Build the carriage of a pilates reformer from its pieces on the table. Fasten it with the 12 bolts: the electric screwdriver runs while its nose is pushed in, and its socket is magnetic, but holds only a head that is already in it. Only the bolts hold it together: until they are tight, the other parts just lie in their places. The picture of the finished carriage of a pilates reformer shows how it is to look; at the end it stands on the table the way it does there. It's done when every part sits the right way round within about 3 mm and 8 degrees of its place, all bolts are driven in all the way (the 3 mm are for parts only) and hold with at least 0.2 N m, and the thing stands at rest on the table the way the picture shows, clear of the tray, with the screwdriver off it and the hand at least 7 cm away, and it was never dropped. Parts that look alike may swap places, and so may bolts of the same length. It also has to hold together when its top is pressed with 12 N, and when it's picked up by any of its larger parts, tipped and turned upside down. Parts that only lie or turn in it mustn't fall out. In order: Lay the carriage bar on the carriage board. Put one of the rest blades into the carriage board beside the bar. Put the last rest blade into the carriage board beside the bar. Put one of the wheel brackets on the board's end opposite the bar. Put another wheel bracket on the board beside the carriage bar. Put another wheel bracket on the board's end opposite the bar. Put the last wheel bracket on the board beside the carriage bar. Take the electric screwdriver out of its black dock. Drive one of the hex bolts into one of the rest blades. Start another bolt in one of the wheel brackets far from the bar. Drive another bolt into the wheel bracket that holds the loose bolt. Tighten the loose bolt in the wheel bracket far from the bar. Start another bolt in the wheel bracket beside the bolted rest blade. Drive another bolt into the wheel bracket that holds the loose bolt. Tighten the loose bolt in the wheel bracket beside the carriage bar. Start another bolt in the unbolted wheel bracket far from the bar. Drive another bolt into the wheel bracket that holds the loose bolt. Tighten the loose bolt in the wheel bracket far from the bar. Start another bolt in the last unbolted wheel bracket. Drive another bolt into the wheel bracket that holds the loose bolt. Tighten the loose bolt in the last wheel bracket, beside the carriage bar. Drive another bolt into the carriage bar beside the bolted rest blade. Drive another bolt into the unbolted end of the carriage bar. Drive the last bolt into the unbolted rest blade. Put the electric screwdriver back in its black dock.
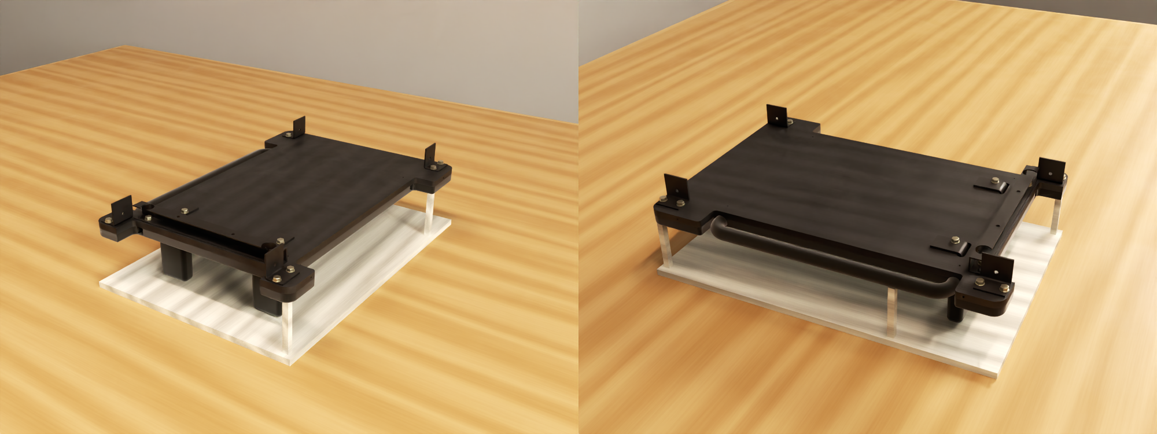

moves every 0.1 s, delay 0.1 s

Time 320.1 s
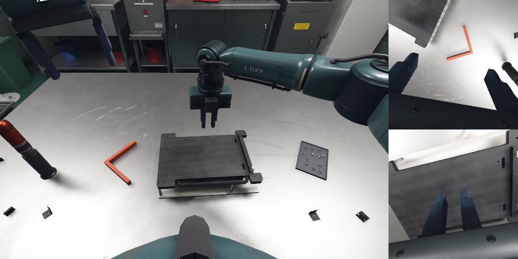C544 R505602362500600501600500507019e564541315 L439547339512599499408511462092e386512287 E500544

L460528489498484497496
L460528490498485497500
L460528491498485498495
L458528490498484498500
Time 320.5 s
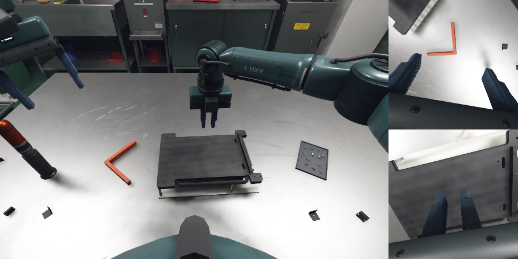C544 R505602362500600501600500507019e564541315 L419560334518598501422514440082e370524271 E500544

L457528489498484498496
L457528489499484499500
L458528489498484500496
L458527489498484500500
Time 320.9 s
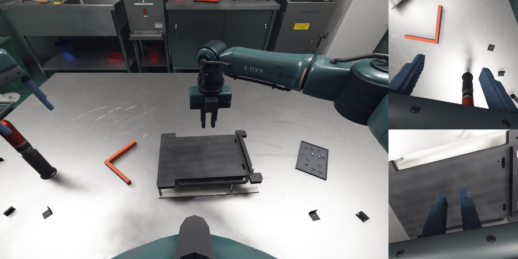C544 R505602362500600501600500507019e564541315 L401572329519598503439514422074e364533258 E500544

L458527489498484500496
L458527489498484501500
L458527489498484501495
L458527490498485501500
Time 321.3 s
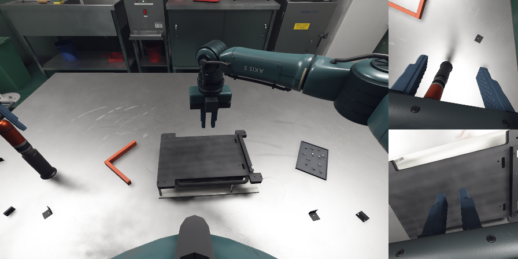C544 R505602362500600501600500507019e564541315 L385583324518598504457512411066e361537249 E500544

L457527491498485502496
L457527490498484502500
L458527489498484503496
L460527488498485503500
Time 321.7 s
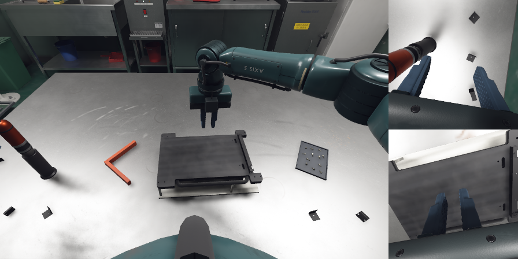C544 R505602362500600501600500507019e564541315 L364596319515599505481508402057e360541240 E500544

L459527488498485503495
L459527489497485503500
L459528490497486504496
L458529490497486505500
